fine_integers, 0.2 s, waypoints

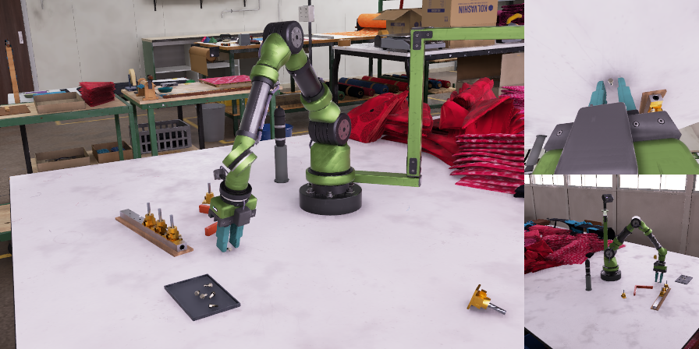R 355 -143 19, -16 -26 -95, 86 -51 0, 24. Camera 1450 399 540, -89 -36 -29, -37 93 -4
35534,-14301,1917,25786,14647,-3993,2433

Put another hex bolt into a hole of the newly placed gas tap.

35674,-14065,2097,24252,13775,-6903,2433
